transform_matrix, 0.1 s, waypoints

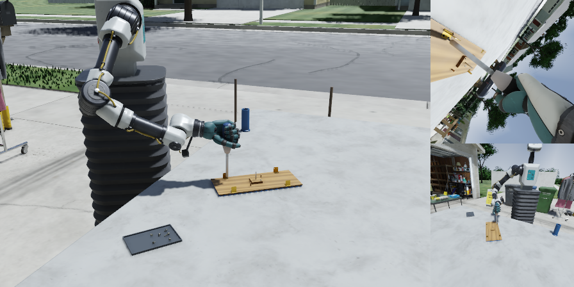R 408 -442 169, 70 -71 -11, 70 71 -12, 0, tips 36 63 103, 20 36 69, 5 35 69, -9 32 64, -22 31 61. Base. Camera 208 -1821 692, 8 93 -35, 100 -9 -1
matrix: -0.160 0.696 0.700 0.408 -0.011 0.707 -0.707 -0.442 -0.987 -0.121 -0.105 0.169; gripper: 0.000; thumb: 0.036 0.063 0.103; index: 0.020 0.036 0.069; middle: 0.005 0.035 0.069; ring: -0.009 0.032 0.064; little: -0.022 0.031 0.061
base: 0.000 0.000 0.000

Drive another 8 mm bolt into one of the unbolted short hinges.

matrix: -0.151 0.704 0.694 0.408 -0.002 0.702 -0.712 -0.442 -0.989 -0.109 -0.105 0.168; thumb: 0.035 0.065 0.102; index: 0.020 0.045 0.055; middle: 0.005 0.045 0.061; ring: -0.011 0.044 0.055; little: -0.020 0.040 0.047
